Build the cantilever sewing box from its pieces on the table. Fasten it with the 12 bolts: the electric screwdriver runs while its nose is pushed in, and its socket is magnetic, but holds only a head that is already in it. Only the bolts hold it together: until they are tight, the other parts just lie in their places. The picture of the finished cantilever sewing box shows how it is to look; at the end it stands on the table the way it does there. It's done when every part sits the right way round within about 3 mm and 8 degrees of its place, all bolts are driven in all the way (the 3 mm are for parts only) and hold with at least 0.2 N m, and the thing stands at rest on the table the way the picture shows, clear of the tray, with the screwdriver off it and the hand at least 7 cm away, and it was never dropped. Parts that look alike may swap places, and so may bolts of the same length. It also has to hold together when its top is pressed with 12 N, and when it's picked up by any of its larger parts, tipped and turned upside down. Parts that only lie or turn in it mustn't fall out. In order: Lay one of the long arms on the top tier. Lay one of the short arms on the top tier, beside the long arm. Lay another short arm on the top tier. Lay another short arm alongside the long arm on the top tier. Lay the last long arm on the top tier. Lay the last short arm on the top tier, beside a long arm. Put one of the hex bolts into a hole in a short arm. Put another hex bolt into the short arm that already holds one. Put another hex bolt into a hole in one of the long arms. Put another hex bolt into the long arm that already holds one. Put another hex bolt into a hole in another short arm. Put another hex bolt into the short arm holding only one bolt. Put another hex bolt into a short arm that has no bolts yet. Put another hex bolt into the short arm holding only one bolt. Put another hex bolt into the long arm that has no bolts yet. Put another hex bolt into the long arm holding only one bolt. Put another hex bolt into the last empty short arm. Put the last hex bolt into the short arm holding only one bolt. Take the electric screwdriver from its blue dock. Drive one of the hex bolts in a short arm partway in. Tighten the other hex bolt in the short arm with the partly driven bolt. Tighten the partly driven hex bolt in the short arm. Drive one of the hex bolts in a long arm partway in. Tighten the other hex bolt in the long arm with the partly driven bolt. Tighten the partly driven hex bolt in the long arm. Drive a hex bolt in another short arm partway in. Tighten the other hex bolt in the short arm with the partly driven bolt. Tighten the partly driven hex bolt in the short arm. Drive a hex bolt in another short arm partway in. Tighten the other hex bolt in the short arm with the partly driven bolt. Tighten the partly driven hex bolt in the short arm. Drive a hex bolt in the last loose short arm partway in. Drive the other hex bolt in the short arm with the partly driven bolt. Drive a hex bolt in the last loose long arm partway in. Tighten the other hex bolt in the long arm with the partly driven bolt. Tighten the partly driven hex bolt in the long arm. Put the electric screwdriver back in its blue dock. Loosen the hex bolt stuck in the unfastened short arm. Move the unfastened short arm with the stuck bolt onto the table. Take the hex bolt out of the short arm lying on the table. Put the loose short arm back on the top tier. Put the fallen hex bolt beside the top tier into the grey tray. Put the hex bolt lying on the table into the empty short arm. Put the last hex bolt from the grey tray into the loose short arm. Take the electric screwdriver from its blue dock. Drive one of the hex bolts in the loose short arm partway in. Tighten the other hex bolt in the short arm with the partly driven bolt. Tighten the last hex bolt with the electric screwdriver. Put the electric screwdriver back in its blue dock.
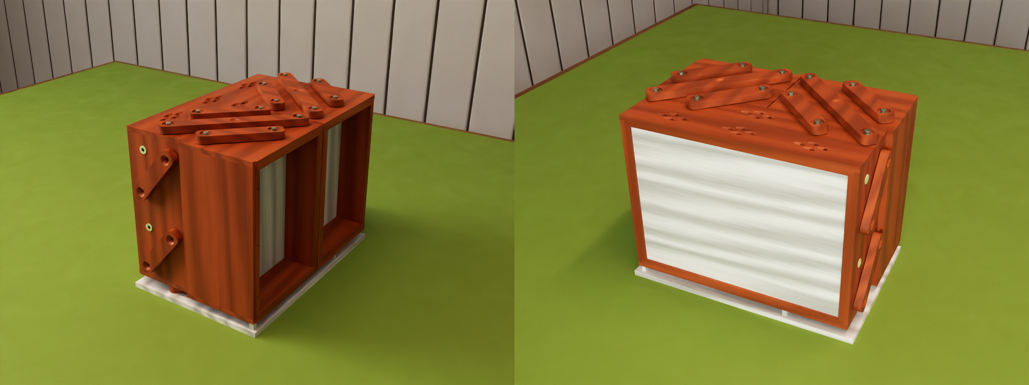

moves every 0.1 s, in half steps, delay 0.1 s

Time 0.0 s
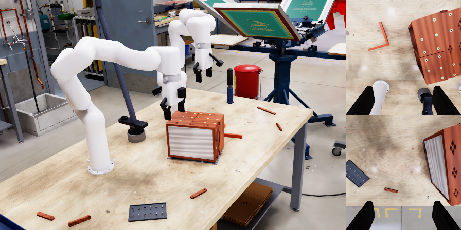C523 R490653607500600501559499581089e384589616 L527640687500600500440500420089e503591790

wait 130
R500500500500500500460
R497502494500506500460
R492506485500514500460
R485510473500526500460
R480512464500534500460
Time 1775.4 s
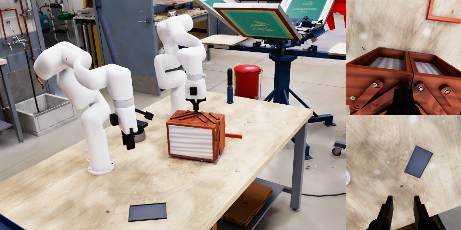C523 R446658557500600499544499410034e369591631 L516673672499600500597501475000e486587772

hold
hold
hold
hold
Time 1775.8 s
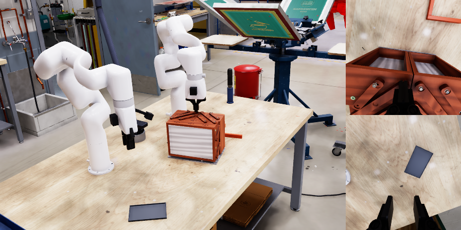C523 R446658557500600499544499410034e369591631 L516673672499600500597501475000e486587772

hold
L500496500
L498488500
L494480503500500500516
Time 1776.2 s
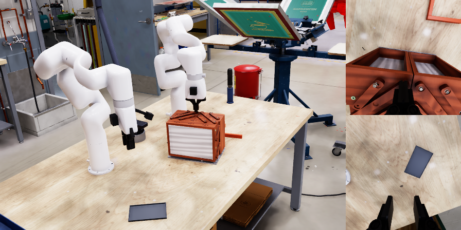C523 R446658557500600499544499410034e369591631 L516673672499600500597501475000e486587772

L486484505
L477494508
L473500511
L473502511
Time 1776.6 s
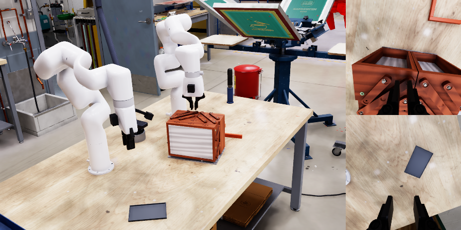C523 R446658557500600499544499410034e369591631 L513670673499600500597501475016e485587774

L473500511
L475502510
L475502510
L479500510
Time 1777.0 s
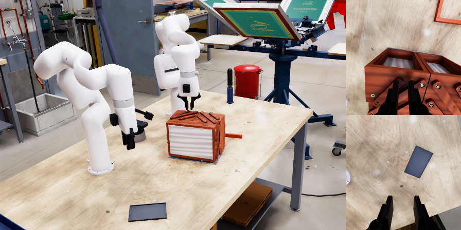C523 R446658557500600499544499410034e369591631 L507670675499600500597501475016e484588777

L486500505
hold
hold
hold
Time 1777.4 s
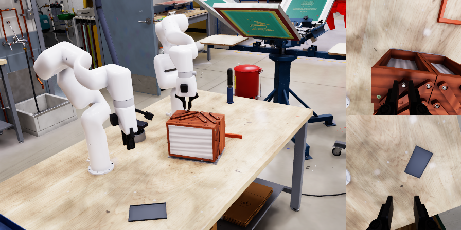C523 R446658557500600499544499410034e369591631 L505671676499600500597501475016e483588779

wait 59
L500504500
L500508500
L500510500
L500508500
L500508500
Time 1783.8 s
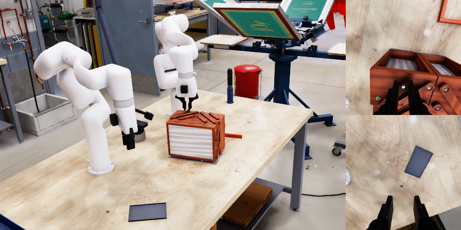C523 R446658557500600499544499410034e369591631 L505672676499600500597501475016e483588779

L500506500
hold
hold
hold
L500500500
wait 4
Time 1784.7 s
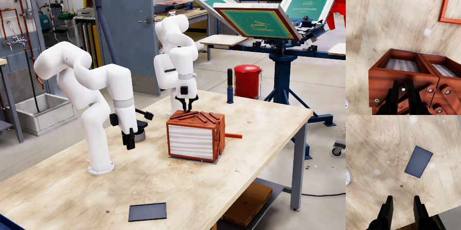C523 R446658557500600499544499410034e369591631 L505673676499600500597501475016e483588778

L500500500500500500484
hold
L500502500
hold
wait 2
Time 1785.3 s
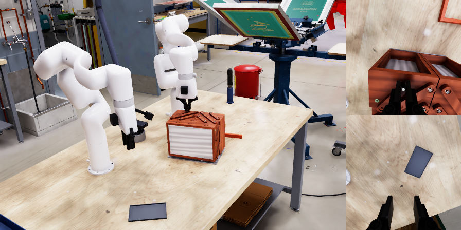C523 R446658557500600499544499410034e369591631 L505673676499600500597501475007e483588778

hold
hold
hold
hold
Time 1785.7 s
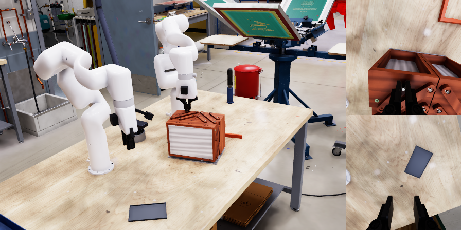C523 R446658557500600499544499410034e369591631 L505673676499600500597501475006e483588778

hold
hold
hold
hold
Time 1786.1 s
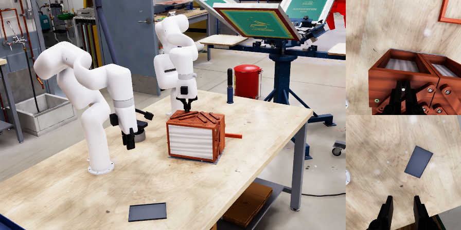C523 R446658557500600499544499410034e369591631 L505673676499600500597501475006e483588778

hold
L500500500500504500500
L500500500500512500500
L500500500500522500500
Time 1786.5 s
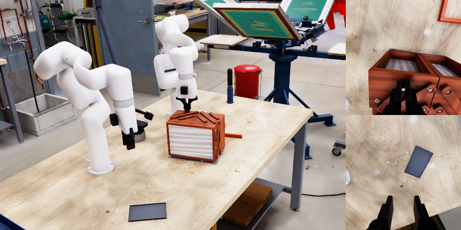C523 R446658557500600499544499410034e369591631 L505673676499600500596501473006e483588778

L500500500500532500500
L500500500500536500500
L500500500500538500500
L500500500500536500500
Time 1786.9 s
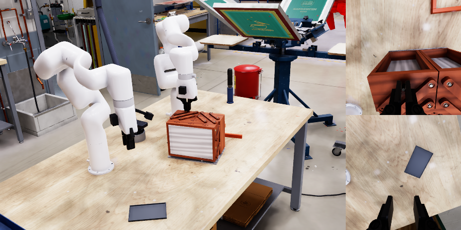C523 R446658557500600499544499410034e369591631 L505673676499600500588501452006e484588779

L500500500500534500500
L500500500500530500500
L500500500500524500500
L500500500500516500500
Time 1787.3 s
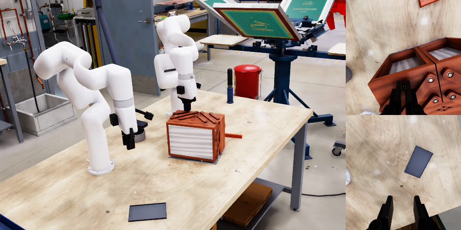C523 R446658557500600499544499410034e369591631 L505673676499600500575501434006e485588779

hold
hold
hold
hold
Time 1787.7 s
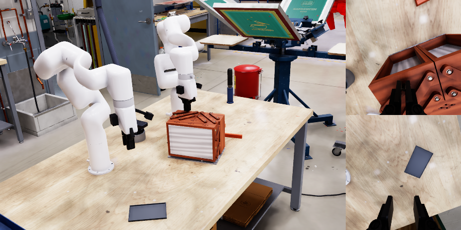C523 R446658557500600499544499410034e369591631 L505673676499600500571501430006e486588779

hold
hold
hold
hold
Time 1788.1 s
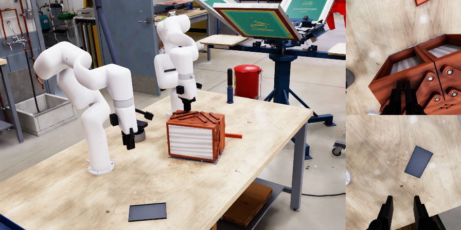C523 R446658557500600499544499410034e369591631 L505673676499600500571501430006e486588779

L500500500500500500515
L500500500500500500509
hold
hold
